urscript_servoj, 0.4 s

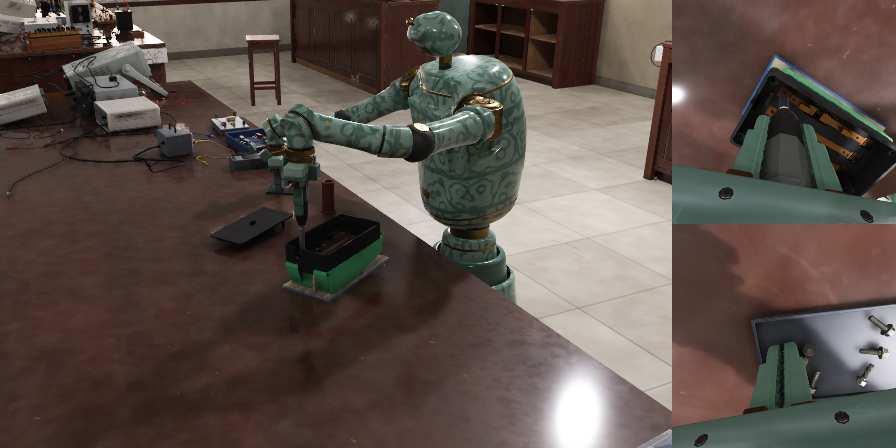R joints 62 38 -46 81 99 -124 88, 572 -303 15, 0 0 -100, -29 -96 1, 4. L joints 101 39 -69 50 123 -131 26, 642 402 207, 0 0 -100, -50 -87 0, 29. Torso joints 230. Base. Camera 990 2049 843, -24 -90 -37, -97 26 -1
servoj([1.0866, 0.6602, -0.8037, 1.4181, 1.7319, -2.1557, 1.5353]) # right
rq_move(247) # right
servoj([1.7690, 0.6801, -1.2080, 0.8669, 2.1547, -2.2853, 0.4598]) # left
rq_move(188) # left
set_torso([0.230])
set_base([0.000, 0.000, 0.0000])

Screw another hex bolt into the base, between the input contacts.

servoj([1.0928, 0.7265, -0.8293, 1.5896, 1.7015, -2.0533, 1.5884]) # right
rq_move(255) # right
servoj([1.8138, 0.6742, -1.2202, 0.8542, 2.2107, -2.3480, 0.5002]) # left
rq_move(211) # left
